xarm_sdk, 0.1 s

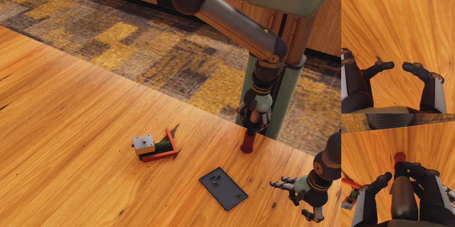R 309 61 894, 4 -1 -100, 1 100 -1, 37, tips 0 -23 145, 23 20 146, 0 31 147, -23 20 147. L 492 308 813, -2 -5 -100, 49 87 -6, 16, tips 0 18 129, 23 -101 131, 0 -16 130, -23 -102 129. Base. Camera 1121 245 1679, -61 -39 -69, -54 84 0
right.set_servo_cartesian([309.0, 61.2, 894.0, -179.2, 2.2, 179.6])
right.set_gripper_position(247)
right.move_thumb(0.0, -23.2, 144.7)
right.move_index(23.0, 20.3, 146.5)
right.move_middle(0.0, 31.2, 146.8)
right.move_ring(-23.0, 20.4, 146.5)
left.set_servo_cartesian([491.6, 308.1, 812.9, -176.8, 0.1, 150.6])
left.set_gripper_position(108)
left.move_thumb(0.0, 18.0, 129.1)
left.move_index(23.0, -100.6, 131.0)
left.move_middle(0.0, -15.7, 130.2)
left.move_ring(-23.0, -102.5, 129.3)
base.move(0.0, 0.0, 0.0)

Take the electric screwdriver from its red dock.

right.set_servo_cartesian([309.0, 61.2, 892.7, -179.1, 2.2, 179.7])
right.set_gripper_position(224)
right.move_thumb(0.0, -19.2, 144.7)
right.move_index(23.0, 15.3, 146.5)
right.move_middle(0.0, 31.3, 146.7)
right.move_ring(-23.0, 15.4, 146.5)
left.set_servo_cartesian([491.7, 308.3, 812.8, -176.8, 0.1, 150.6])
left.move_thumb(0.0, 18.0, 129.2)
left.move_index(23.0, -103.7, 127.9)
left.move_middle(0.0, -15.9, 130.3)
left.move_ring(-23.0, -102.8, 129.0)
